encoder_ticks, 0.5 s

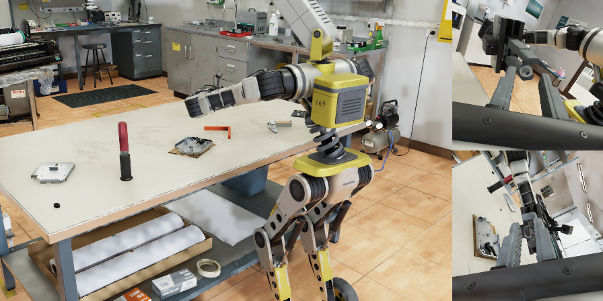R joints 49 50 -61 110 -31 38 -157, 399 -10 261, 0 100 0, 25 0 97, 18. L joints 64 34 -75 74 -12 82 -84, 422 31 257, -48 -87 12, -84 50 22, 32. Torso joints 381. Base. Camera -1158 1157 730, 79 -50 -37, -53 -85 1
2607,2611,1356,3300,1693,2476,258,18,2781,2434,1194,2884,1909,2976,1089,32,381,0,0,2048

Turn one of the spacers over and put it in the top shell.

2607,2611,1356,3300,1693,2475,258,0,2775,2427,1196,2923,1904,2929,1095,32,381,0,0,2048
